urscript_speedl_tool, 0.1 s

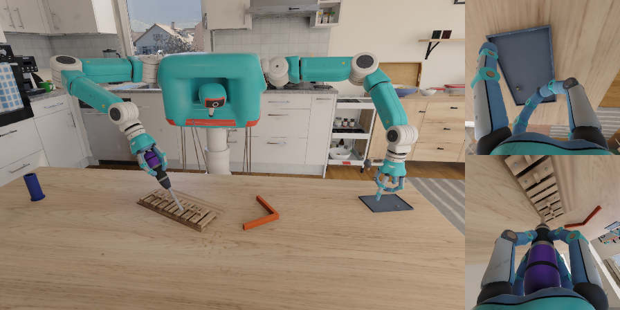R -250 367 731, 48 83 -28, 83 -53 -16, 29, tips 0 -21 123, 20 0 122, 0 22 122, -22 0 122. L 552 495 790, -2 100 0, -67 -1 75, 0, tips 0 5 110, 84 0 118, 0 -5 111, -84 0 117. Base. Camera 535, -1 40 92, 100 2 0

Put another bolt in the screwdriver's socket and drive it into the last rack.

speedl(in_tool([0.000, 0.000, 0.000, 0.00, 0.00, 0.00]), a=5) # right
rq_move(226) # right
set_thumb([0.000, 0.000, 0.000]) # right
set_index([0.000, 0.000, 0.000]) # right
set_middle([0.000, 0.000, 0.000]) # right
set_ring([0.000, 0.000, 0.000]) # right
speedl(in_tool([0.140, 0.129, -0.022, -0.24, 0.23, 0.32]), a=5) # left
rq_move(254) # left
set_thumb([0.000, 0.000, 0.000]) # left
set_index([0.000, 0.000, 0.000]) # left
set_middle([0.000, 0.000, 0.000]) # left
set_ring([0.000, 0.000, 0.000]) # left
set_base([0.000, 0.000, 0.00])
